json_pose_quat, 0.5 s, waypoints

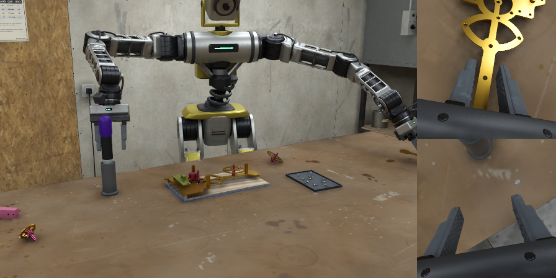R 541 -425 108, 30 -1 -96, -5 -100 -1, 60. L 565 591 36, 45 42 -79, 69 -73 1, 26. Base. Camera 1797 -347 450, -95 16 -25, 17 99 -1
{"right": {"position": [0.541, -0.425, 0.108], "rotation": [0.001, -0.988, 0.028, -0.150], "gripper": 0.060}, "left": {"position": [0.565, 0.591, 0.036], "rotation": [0.118, -0.877, -0.351, -0.306], "gripper": 0.026}, "base": [0.000, 0.000, 0.000]}

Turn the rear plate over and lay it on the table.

{"right": {"position": [0.542, -0.425, 0.108], "rotation": [0.001, -0.988, 0.029, -0.150]}, "left": {"position": [0.575, 0.600, 0.021]}}
